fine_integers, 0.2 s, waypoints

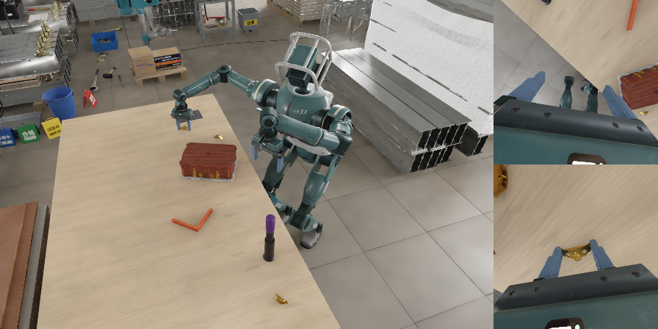R 314 -603 34, 3 1 -100, 51 -86 0, 53. L 501 152 295, 0 0 -100, 0 -100 0, 110. Base. Camera 1348 794 1185, -57 -51 -65, -65 76 -2
31380,-60297,3405,-30239,-8326,-555,5269,50072,15197,29499,31401,15,27,11000,0,0,0

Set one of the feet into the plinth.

32915,-58354,7192,-29170,-9412,-2789,4304,50061,15212,29493,31397,14,34,11000,-8,10,-1
